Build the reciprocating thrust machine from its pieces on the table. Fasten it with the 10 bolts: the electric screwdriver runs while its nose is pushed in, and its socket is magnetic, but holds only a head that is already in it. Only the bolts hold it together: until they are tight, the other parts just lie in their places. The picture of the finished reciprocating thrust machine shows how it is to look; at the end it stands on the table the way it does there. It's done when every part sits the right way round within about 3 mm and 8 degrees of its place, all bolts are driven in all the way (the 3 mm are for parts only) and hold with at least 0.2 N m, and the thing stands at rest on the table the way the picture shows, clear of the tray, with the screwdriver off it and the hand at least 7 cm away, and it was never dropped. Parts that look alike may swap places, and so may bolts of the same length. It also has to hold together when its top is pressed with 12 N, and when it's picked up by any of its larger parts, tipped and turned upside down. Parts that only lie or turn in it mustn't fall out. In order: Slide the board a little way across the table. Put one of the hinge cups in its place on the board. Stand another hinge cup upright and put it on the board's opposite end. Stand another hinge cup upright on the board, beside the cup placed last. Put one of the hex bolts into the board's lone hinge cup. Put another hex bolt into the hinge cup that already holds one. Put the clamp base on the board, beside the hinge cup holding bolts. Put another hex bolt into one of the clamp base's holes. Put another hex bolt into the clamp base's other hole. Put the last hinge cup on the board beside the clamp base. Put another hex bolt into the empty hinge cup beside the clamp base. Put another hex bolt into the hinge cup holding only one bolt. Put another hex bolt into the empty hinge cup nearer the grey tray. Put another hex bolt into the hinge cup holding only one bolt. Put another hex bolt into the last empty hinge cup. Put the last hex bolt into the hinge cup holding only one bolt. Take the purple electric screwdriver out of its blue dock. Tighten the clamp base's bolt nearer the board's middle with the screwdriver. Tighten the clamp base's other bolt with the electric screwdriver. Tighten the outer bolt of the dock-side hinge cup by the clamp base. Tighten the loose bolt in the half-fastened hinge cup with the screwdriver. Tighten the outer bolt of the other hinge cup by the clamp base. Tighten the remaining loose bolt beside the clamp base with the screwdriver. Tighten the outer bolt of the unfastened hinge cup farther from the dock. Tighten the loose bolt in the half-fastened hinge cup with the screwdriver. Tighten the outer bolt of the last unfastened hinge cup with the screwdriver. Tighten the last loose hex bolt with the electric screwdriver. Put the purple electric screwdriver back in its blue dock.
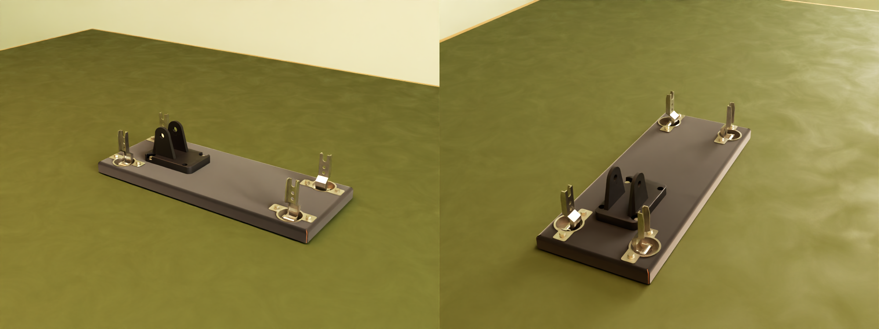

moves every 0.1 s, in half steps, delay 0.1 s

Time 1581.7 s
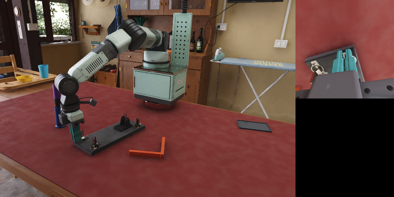C520 R430616446505600504434500575006e483515485

hold
hold
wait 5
R501502498
R501504498
R500504500
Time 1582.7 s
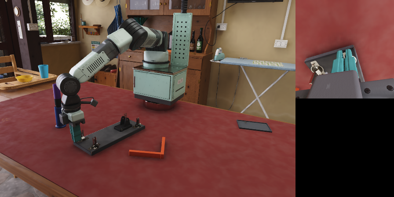C520 R430617445504600504434500575006e484516485

R500504500
hold
R501504498501500498500
R501504498501500496500
R500506500504500495500
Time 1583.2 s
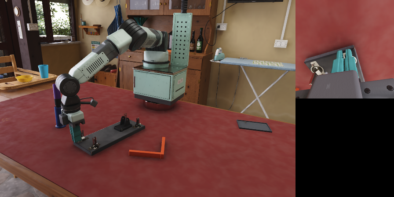C520 R430617445505600505434500575006e484516485

R499506502504500495500
R499506502504500495500
R501502503500500500500
hold
hold
